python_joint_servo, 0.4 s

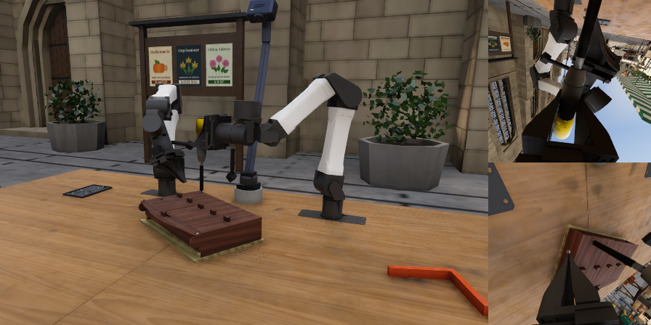R joints 25 -35 138 56 70 29, 174 -158 98, 14 45 -88, -3 89 45, 2. L joints 52 -8 137 -40 34 0, 184 -88 217, -30 -95 1, 95 -30 1, 29. Camera 1119 433 368, -91 -37 -19, -38 93 1
right.servo_j([0.441, -0.605, 2.411, 0.985, 1.214, 0.509])
right.gripper.move(0.002)
left.servo_j([0.909, -0.138, 2.392, -0.702, 0.600, 0.001])
left.gripper.move(0.029)

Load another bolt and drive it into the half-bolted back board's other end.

right.gripper.move(0.001)
left.servo_j([0.909, -0.132, 2.392, -0.702, 0.601, 0.001])
left.gripper.move(0.024)
